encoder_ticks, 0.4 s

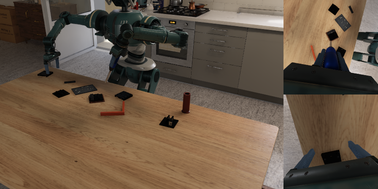R joints 46 92 -67 114 -98 70 -80, 329 -443 817, 0 0 -100, 97 24 0, 110. L joints 98 63 -83 103 -62 84 -39, 439 223 1034, -1 -46 -89, -99 -14 8, 35. Torso joints 353. Base. Camera 1534 1135 1551, -74 -50 -45, -55 83 0
2571,3092,1288,3346,936,2848,1135,110,3161,2766,1099,3222,1337,3006,1609,35,353,0,0,2048

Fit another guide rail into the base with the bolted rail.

2571,3092,1288,3347,935,2849,1137,110,3162,2767,1099,3221,1339,3006,1608,0,353,4,-57,2049
